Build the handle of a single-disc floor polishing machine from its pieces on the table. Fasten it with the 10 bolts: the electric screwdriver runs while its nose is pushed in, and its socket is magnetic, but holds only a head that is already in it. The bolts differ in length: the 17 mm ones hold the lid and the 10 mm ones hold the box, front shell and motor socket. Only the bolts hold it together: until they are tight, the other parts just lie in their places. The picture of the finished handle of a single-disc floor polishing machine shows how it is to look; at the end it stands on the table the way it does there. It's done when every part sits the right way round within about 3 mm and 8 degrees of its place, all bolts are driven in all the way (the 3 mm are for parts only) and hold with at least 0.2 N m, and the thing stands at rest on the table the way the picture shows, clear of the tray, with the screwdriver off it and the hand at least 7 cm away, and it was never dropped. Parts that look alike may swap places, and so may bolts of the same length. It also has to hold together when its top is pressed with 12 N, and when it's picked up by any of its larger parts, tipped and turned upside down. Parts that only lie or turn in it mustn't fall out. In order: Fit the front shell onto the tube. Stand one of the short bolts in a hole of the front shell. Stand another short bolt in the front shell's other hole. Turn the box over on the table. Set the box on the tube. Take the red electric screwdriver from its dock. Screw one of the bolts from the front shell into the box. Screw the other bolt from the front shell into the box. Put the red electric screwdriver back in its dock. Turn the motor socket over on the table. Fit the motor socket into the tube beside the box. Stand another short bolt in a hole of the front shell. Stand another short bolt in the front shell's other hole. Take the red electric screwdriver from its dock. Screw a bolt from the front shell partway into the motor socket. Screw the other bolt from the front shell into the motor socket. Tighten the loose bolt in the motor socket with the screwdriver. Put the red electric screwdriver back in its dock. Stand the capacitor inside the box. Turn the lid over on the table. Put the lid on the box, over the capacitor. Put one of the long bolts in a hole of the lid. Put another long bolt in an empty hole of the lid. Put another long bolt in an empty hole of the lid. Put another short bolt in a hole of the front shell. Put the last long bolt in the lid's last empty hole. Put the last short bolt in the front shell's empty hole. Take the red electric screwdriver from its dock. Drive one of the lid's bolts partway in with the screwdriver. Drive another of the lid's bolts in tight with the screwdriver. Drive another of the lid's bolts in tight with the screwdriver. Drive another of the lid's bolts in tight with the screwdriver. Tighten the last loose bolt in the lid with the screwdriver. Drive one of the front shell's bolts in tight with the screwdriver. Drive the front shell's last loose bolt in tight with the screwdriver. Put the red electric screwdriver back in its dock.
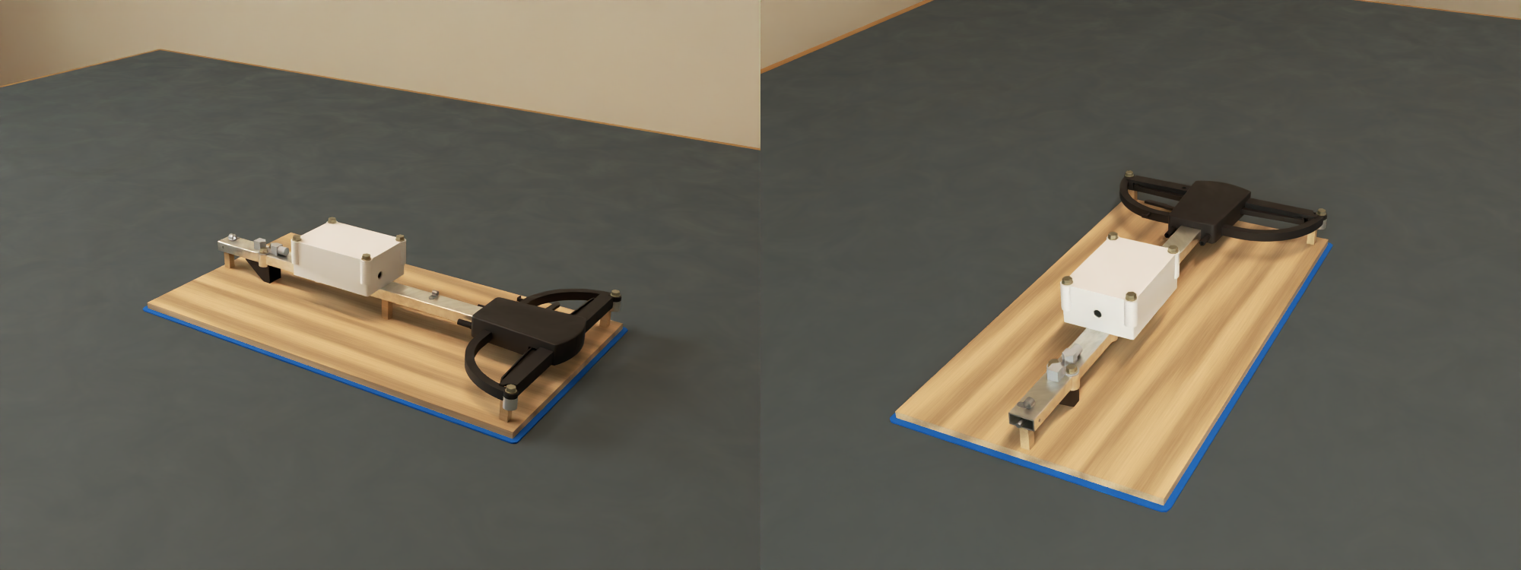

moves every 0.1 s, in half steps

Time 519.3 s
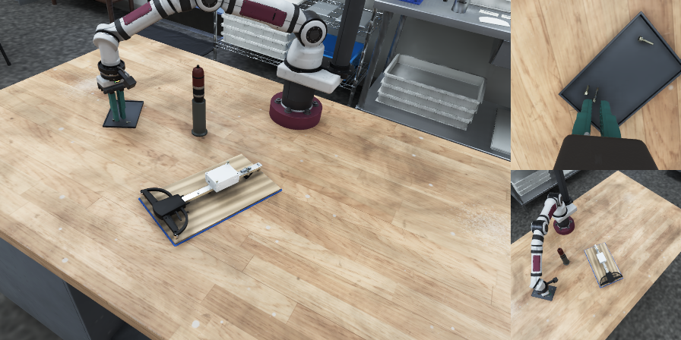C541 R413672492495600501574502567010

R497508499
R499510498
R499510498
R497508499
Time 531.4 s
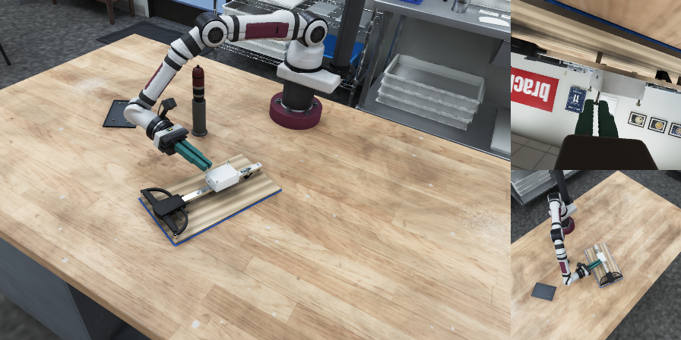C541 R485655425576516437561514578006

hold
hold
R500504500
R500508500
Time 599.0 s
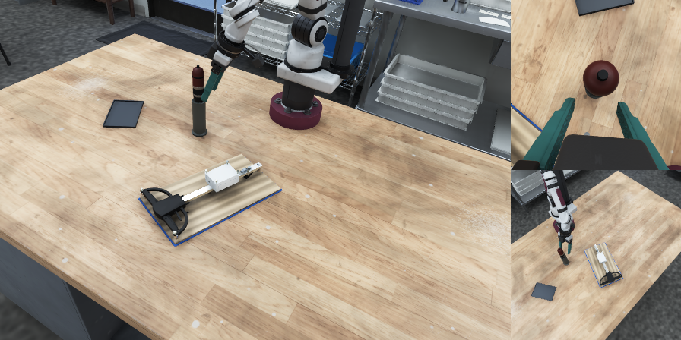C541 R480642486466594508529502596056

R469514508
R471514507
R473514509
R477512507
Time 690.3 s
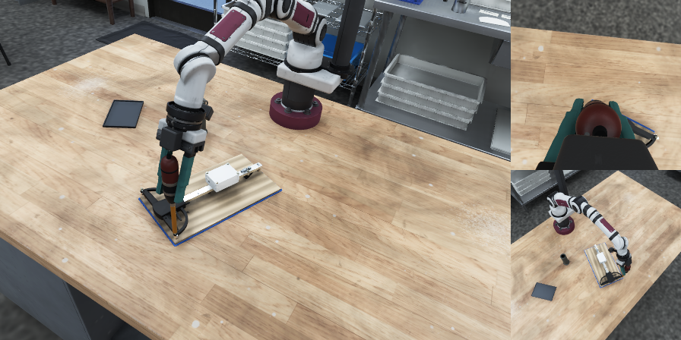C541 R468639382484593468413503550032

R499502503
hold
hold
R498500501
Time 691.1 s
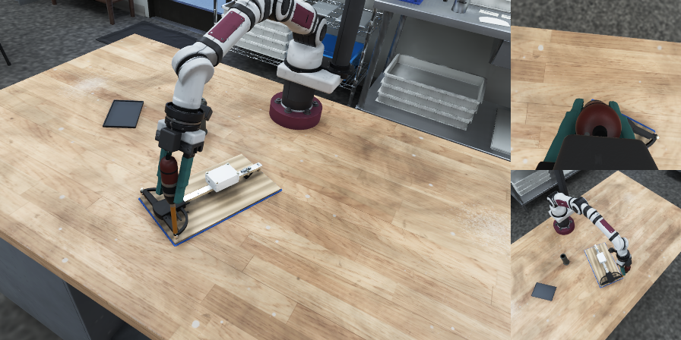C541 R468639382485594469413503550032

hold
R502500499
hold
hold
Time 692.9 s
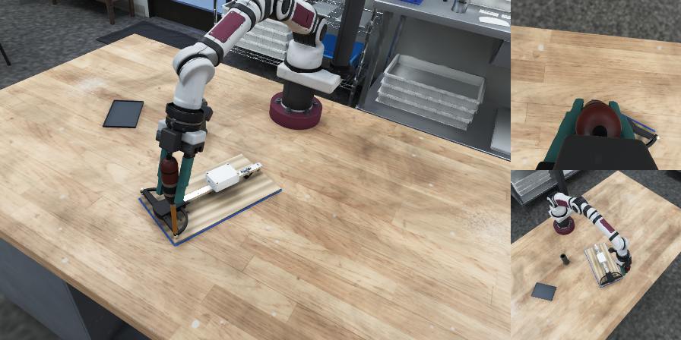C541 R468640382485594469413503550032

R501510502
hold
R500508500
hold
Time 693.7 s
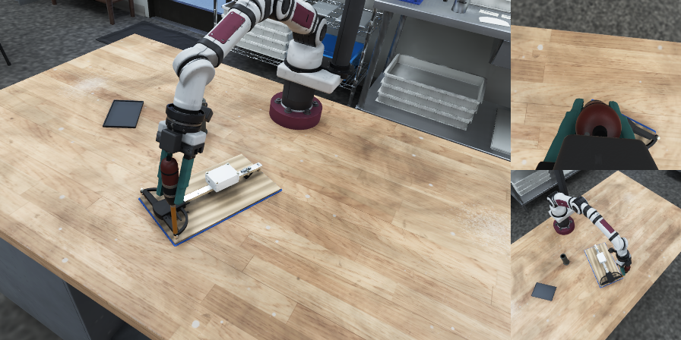C541 R468640382485594468413503550032

hold
hold
hold
hold
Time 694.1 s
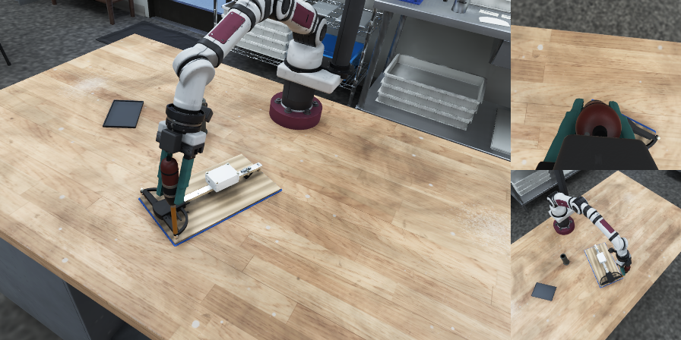C541 R468640382485594468413503550032

hold
hold
hold
hold
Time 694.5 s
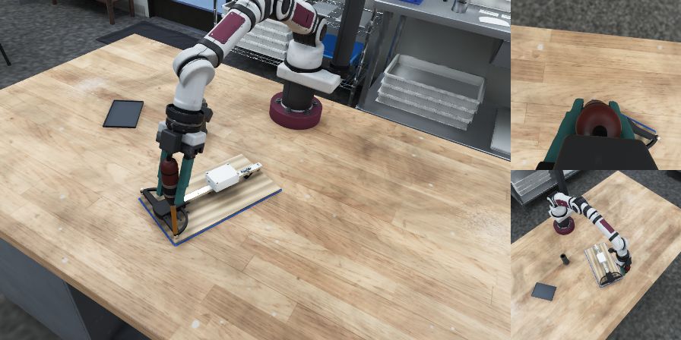C541 R468640382485594468413503550032

hold
hold
hold
hold
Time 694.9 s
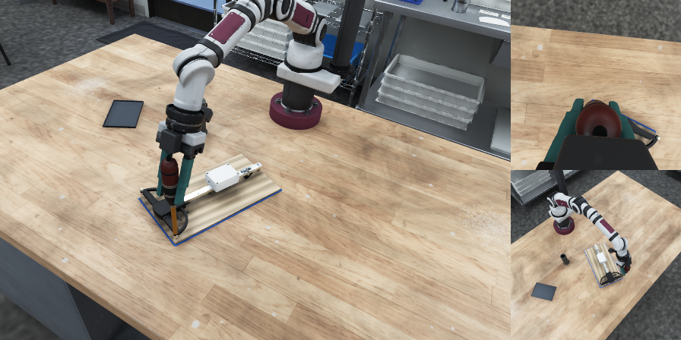C541 R468640382485594468413503550032

R500508500
R498508501
hold
hold
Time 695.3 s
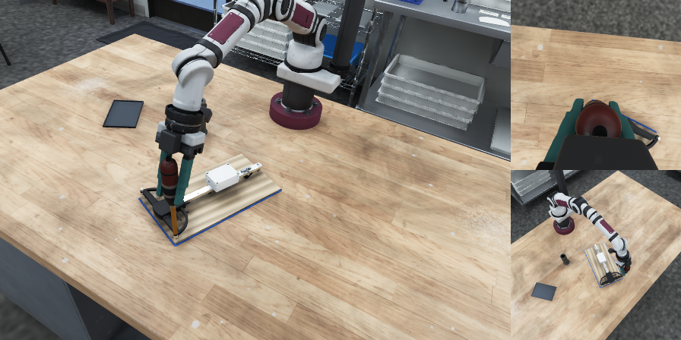C541 R468641382486594468413503550032

R500508500
hold
hold
hold
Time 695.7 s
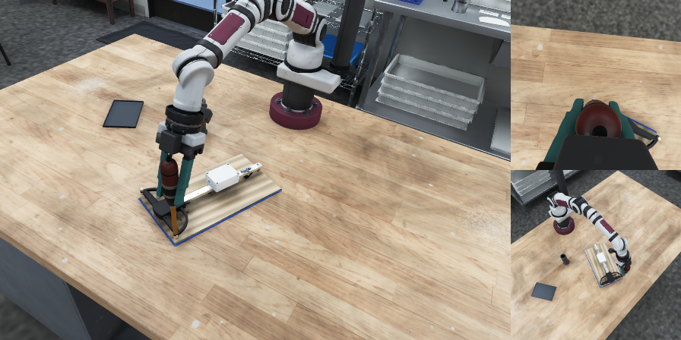C541 R468641382485594468413503550032

hold
R500506500
hold
hold
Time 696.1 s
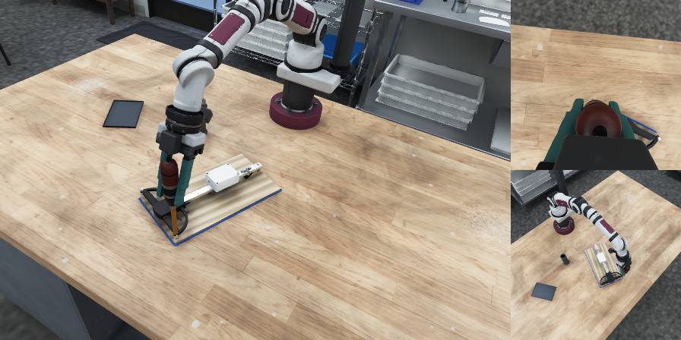C541 R468641382485594468413503550032

hold
R500508500
hold
hold
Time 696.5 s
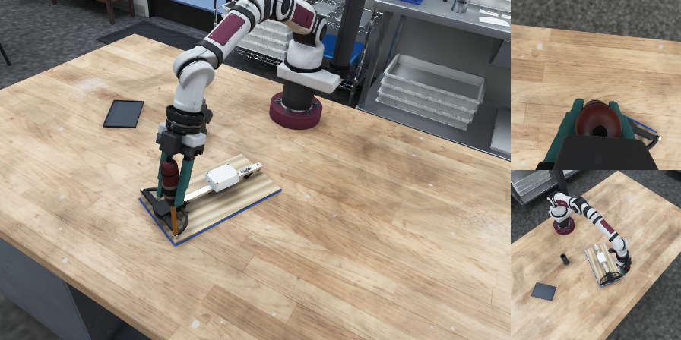C541 R468641382485594468413503549032

hold
hold
hold
hold
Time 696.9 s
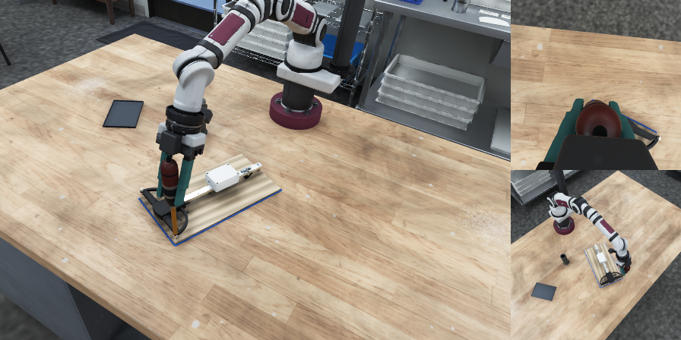C541 R468641382485594468413503550032

hold
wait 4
R500506500500498500500
R500502500500494500500
R500500500500492500500
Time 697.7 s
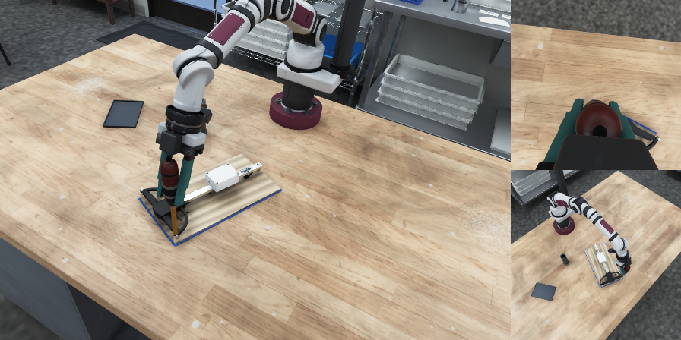C541 R468641382486594468412503548032

R500500500500492500500
R500500500
R500498500
R500498500
R500496500
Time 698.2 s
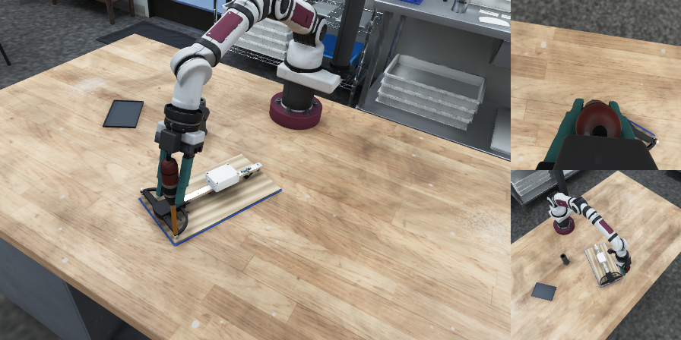C541 R468640382487594467411503545032

R499494498
R499492498
R500490500
R500492500501500502500
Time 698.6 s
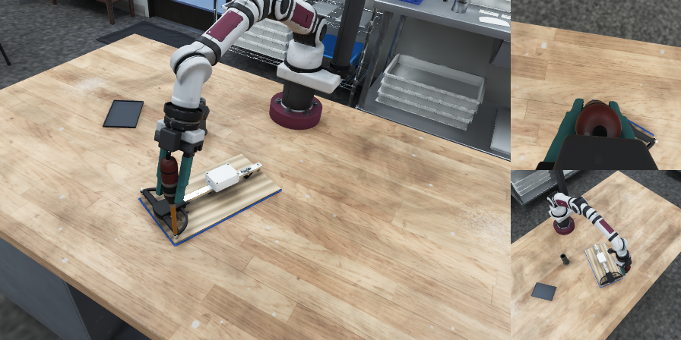C541 R468639382487594468411503545032

R500494500
hold
R500496500
hold
hold
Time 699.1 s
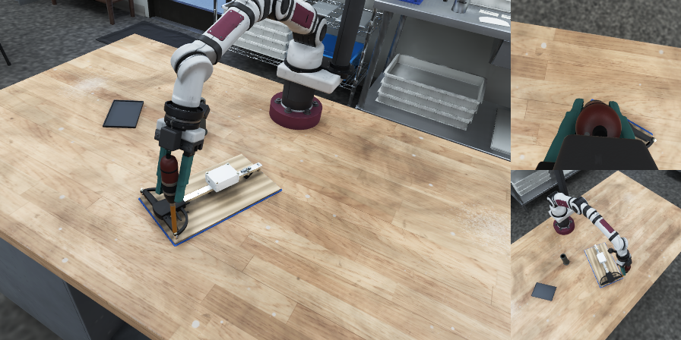C541 R468639382486594468411502545032

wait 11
R500496500
hold
R500494500
R502492499
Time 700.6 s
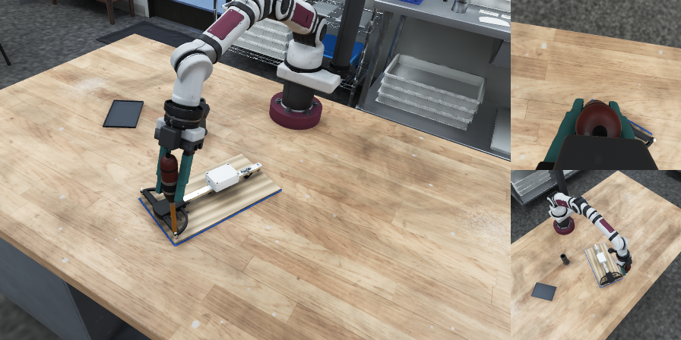C541 R468638382486594468411502545032

R501486502
R499478503
R490468514500504500500
R476458531500508500500
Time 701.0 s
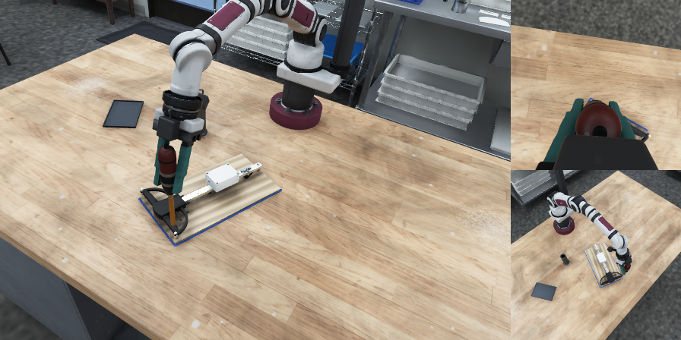C541 R467633384486594468412502547032

R460456551500512500500
R444460566500516500500
R436470577500518500500
R434484582502520499500
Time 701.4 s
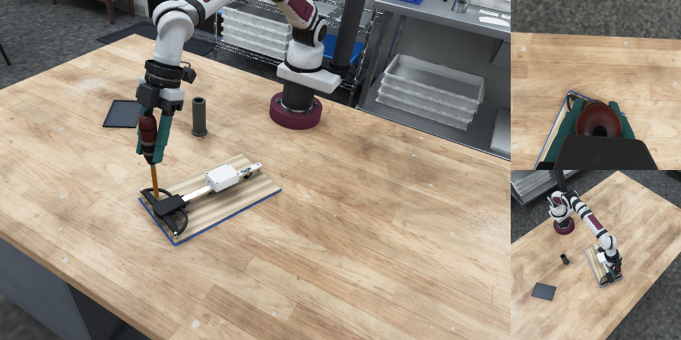C541 R456626398482593469417503556032

R437504579502520499500
R442520569502518499500
R454530554502514499500
R469534539501510502500
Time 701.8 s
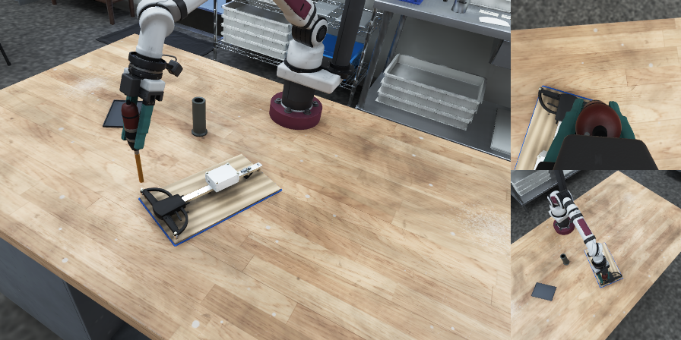C541 R445630411480594472425503566032

R483532524501506502500
R493524511
R499514503
hold
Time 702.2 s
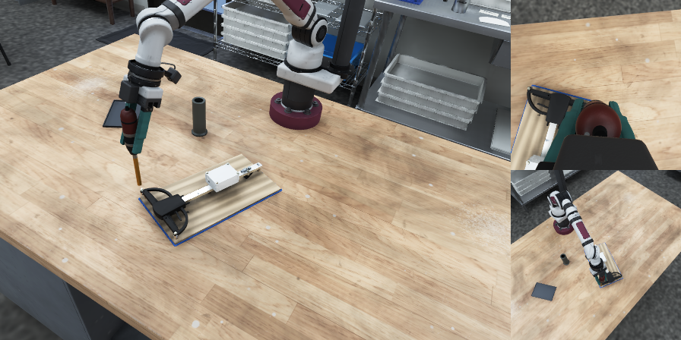C541 R443635413479594473426503567032

hold
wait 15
R501502502
R501506502
R503508501
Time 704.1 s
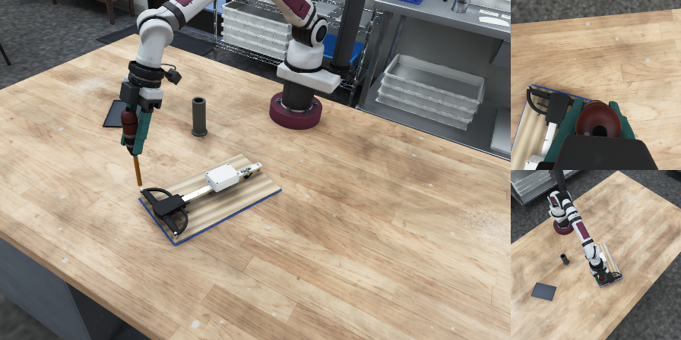C541 R443636413479594473426502567032

R502508499
R502508499
R500508500
R501506502
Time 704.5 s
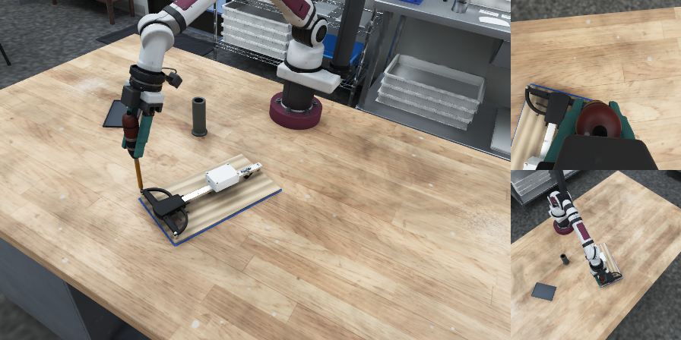C541 R444638413479594473426502567032

R501504502
R500504500
hold
R500502500
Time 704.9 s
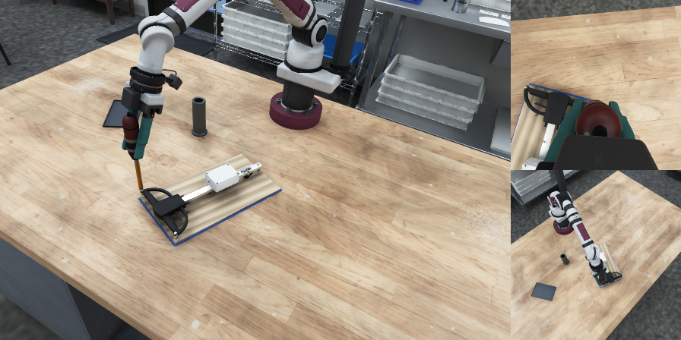C541 R444639413479594473426502567032

hold
R502504499
R502506499
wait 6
R502502499
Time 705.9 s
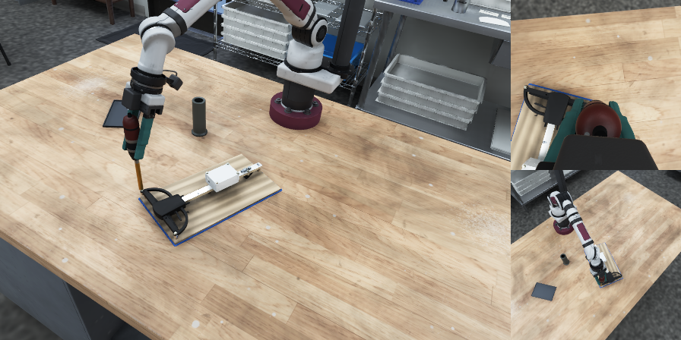C541 R444639413478594473426502567032

R504502499
hold
hold
R503502501
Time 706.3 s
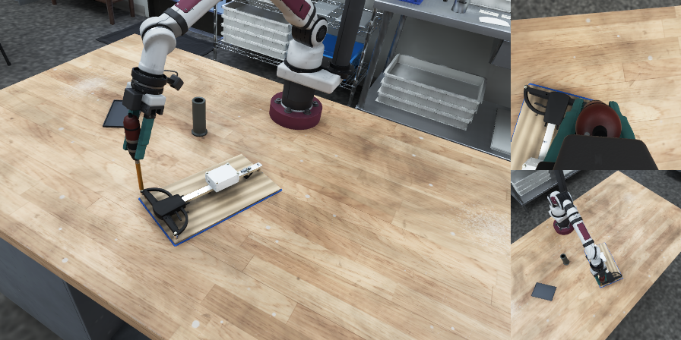C541 R444639413478594473426502567032

hold
R501502502
R499502503
hold
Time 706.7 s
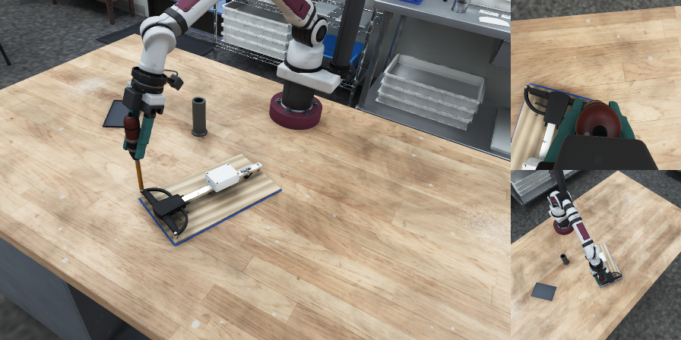C541 R444639414478594472426503567032

R498504501
R496504501
hold
R497502499
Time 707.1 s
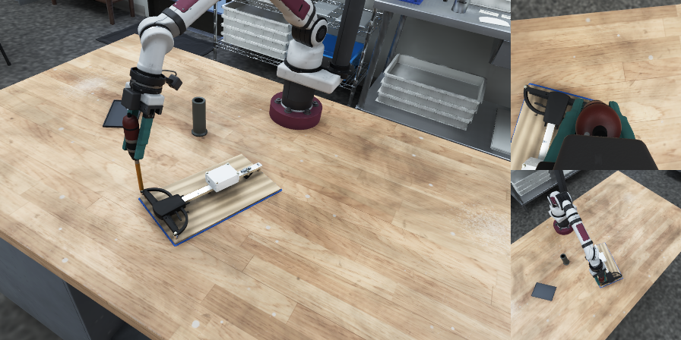C541 R444639414479594472426503567032

R501500496
hold
R501500497
R501500497
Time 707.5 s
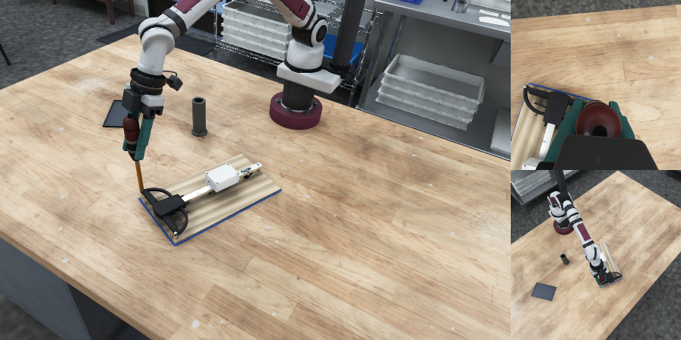C541 R444639413478594473426502567032

R502500499
hold
hold
hold
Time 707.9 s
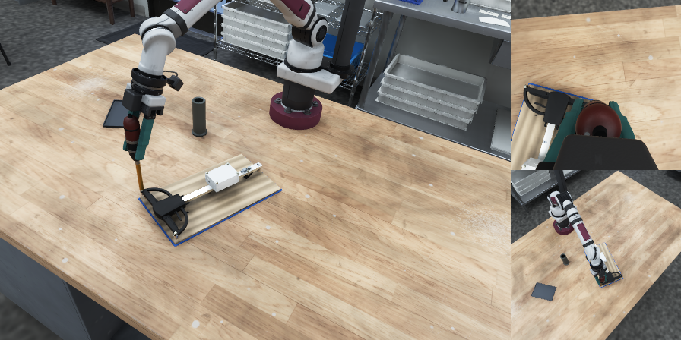C541 R444639413478594473426502567032

hold
R500500500
hold
hold
hold
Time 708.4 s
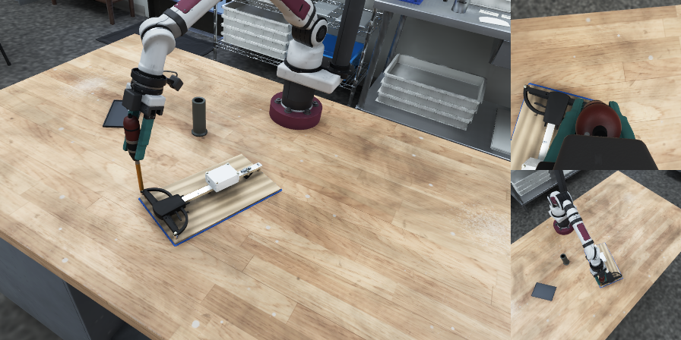C541 R444639413478594473426502567032

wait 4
R502502499
R502504499
R502506499
R500508500
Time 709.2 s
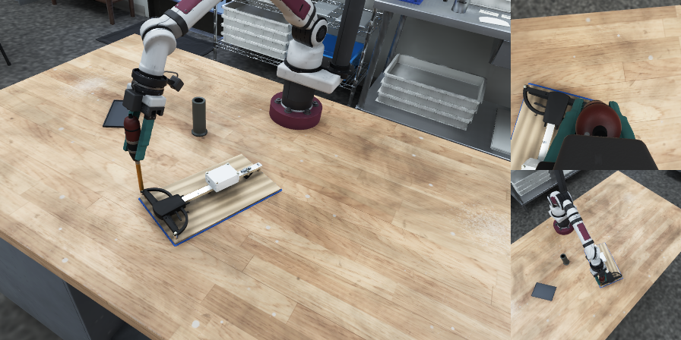C541 R444640413478594473426502567032

R500510500
hold
hold
hold
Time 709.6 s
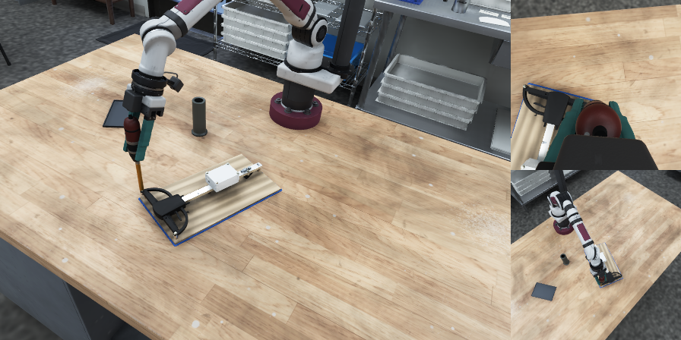C541 R444640413478594473426502567032

hold
hold
hold
hold
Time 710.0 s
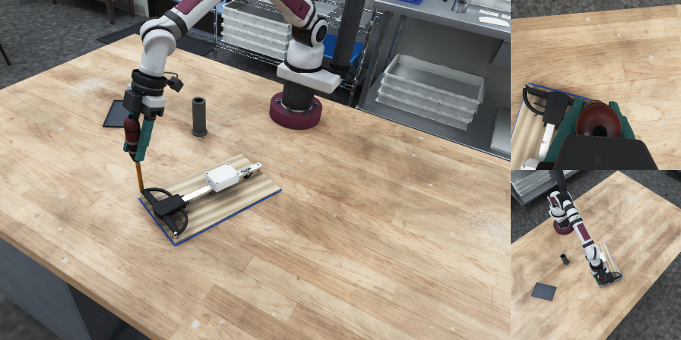C541 R444640413478594473426502567032

hold
hold
hold
hold
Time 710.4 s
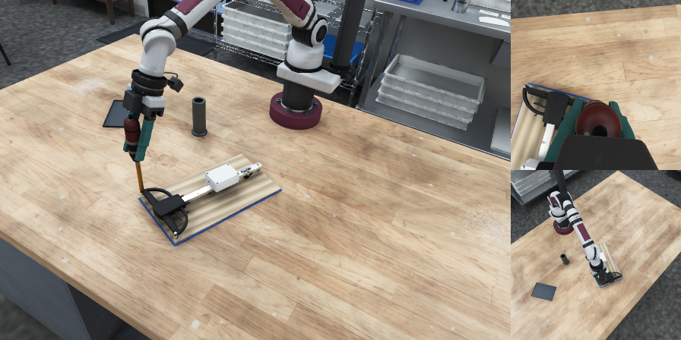C541 R444640413478594473426502567032

hold
hold
hold
hold
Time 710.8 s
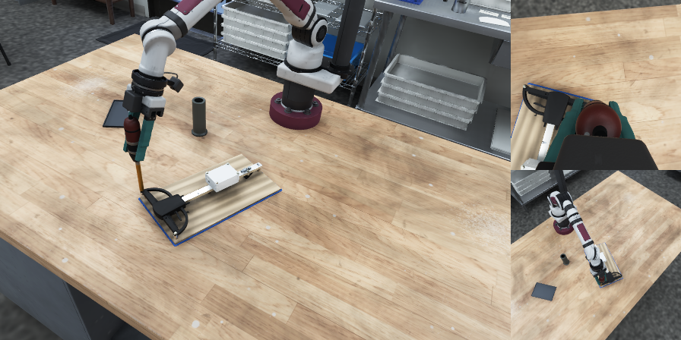C541 R444640413478594473426502567032

hold
hold
hold
R500506500
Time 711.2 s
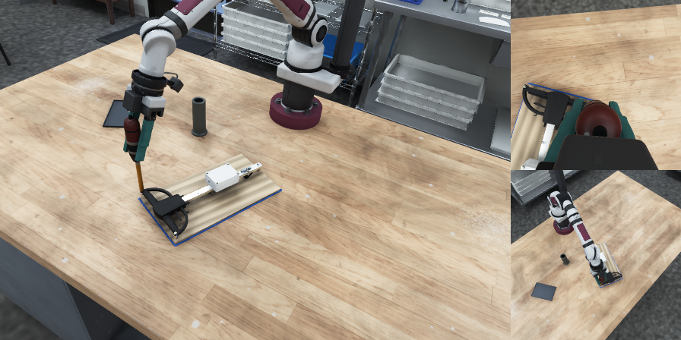C541 R444640413478594473426502567032

R500508500
hold
hold
hold
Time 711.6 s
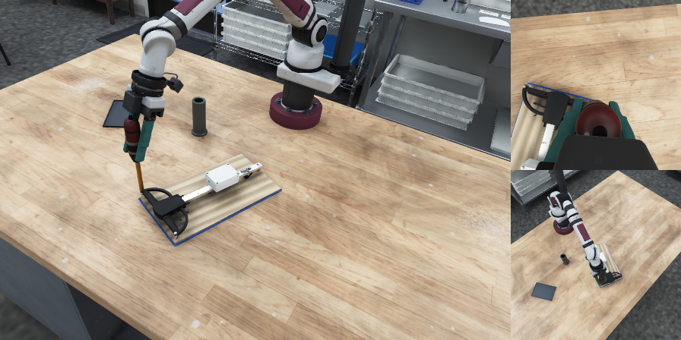C541 R444641413478594473426502567032

hold
hold
R500506500
hold
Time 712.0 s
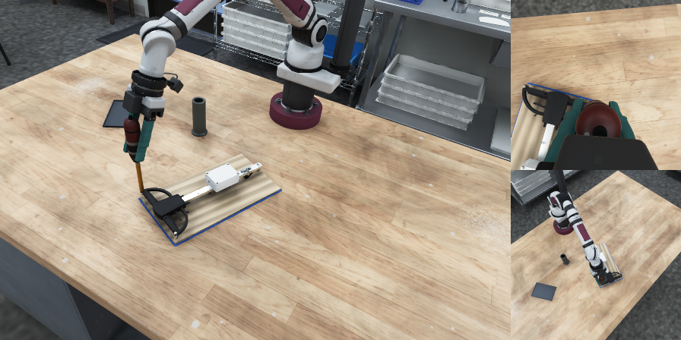C541 R444641413478594473426502567032

hold
hold
R500506500
hold
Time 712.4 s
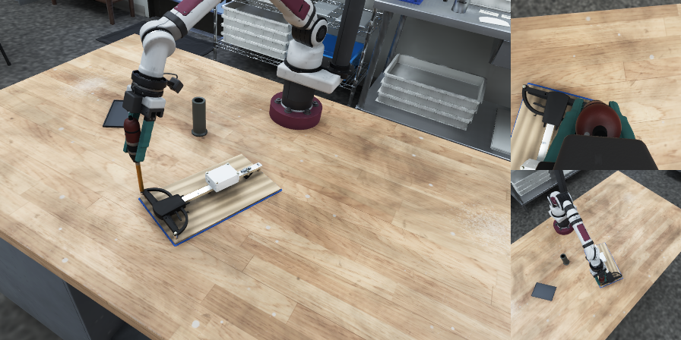C541 R444641413478594473426502567032

hold
R500506500
hold
hold
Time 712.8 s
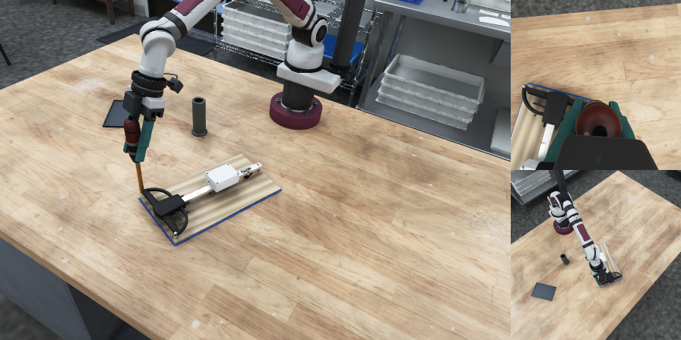C541 R444641413478594473426502567032

R500506500
hold
hold
R499506498
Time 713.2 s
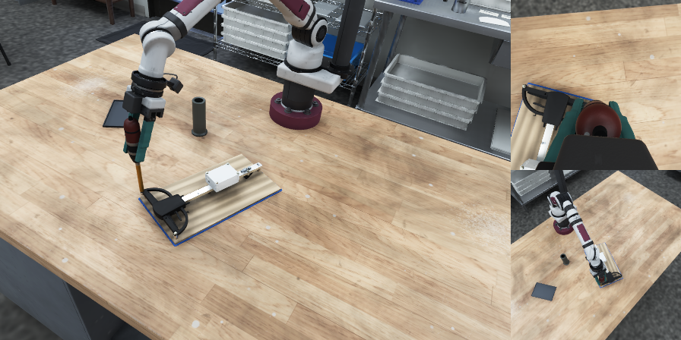C541 R444641413478594473426502567032

hold
hold
hold
hold
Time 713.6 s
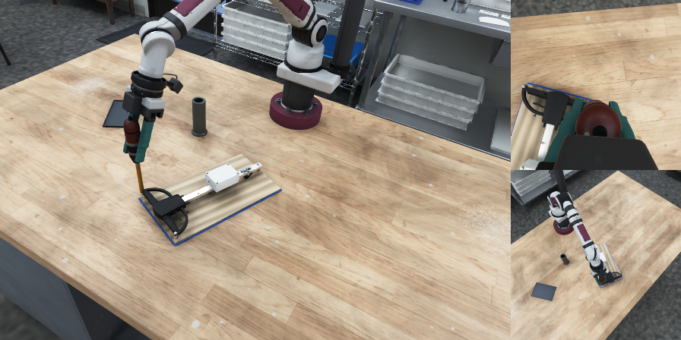C541 R444641413479594473426502567032

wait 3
R500502500500498500500
R500500500500494500500
R500500500499492498500
R500498500499494498500
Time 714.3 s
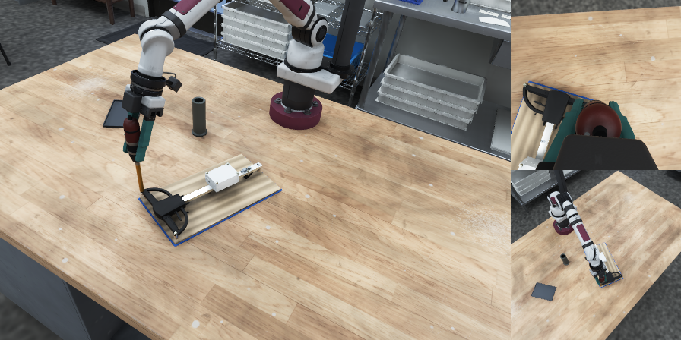C541 R444640413480594472423503564032

R502498499500496500500
R502496499
hold
R500494500
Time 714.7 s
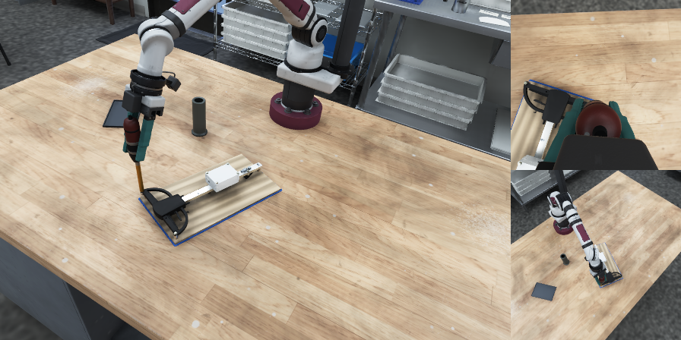C541 R444640413480594472422502563032

R500492500
R500490500
R500492500
hold
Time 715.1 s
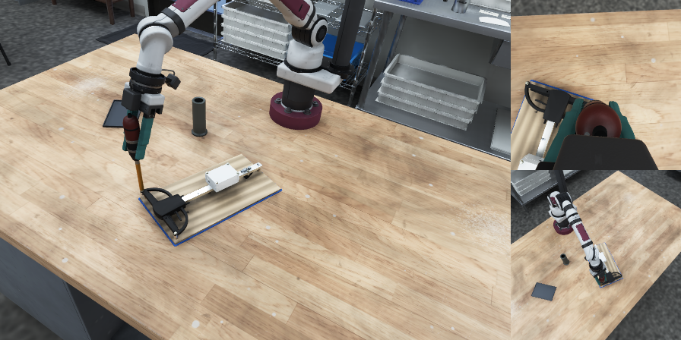C541 R444639413480594472422503563032

R500496500
R500494500
hold
hold
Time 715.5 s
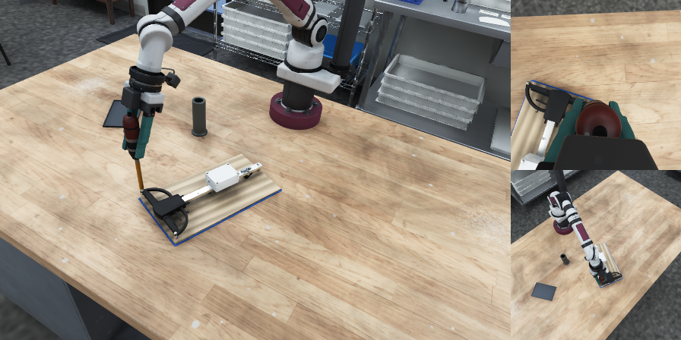C541 R444638413480594472422503563032

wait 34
R498496501
R498494501
R500492500
R502484499
